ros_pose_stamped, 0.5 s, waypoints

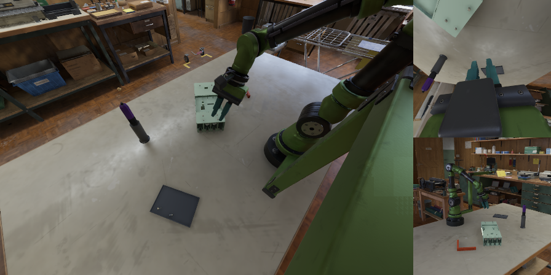R 249 171 185, 10 36 -93, -95 -25 -20, 20. Camera 31 449 536, 41 -41 -81, -71 -71 0
pose: {position: {x: 0.2492, y: 0.1710, z: 0.1847}, orientation: {x: -0.788, y: 0.586, z: 0.068, w: 0.175}}
gripper: {position: 0.0203}

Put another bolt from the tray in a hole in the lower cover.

pose: {position: {x: 0.2087, y: 0.3437, z: 0.1288}, orientation: {x: -0.852, y: 0.522, z: 0.003, w: 0.047}}
